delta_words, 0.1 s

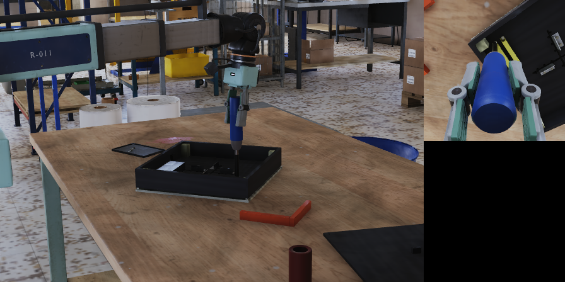R 49 380 1707, -14 99 -10, -61 0 80, 31. Base. Camera 583, -1 25 97, 100 2 0

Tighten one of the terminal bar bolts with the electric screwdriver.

R down 1 tipaway 0 close 10
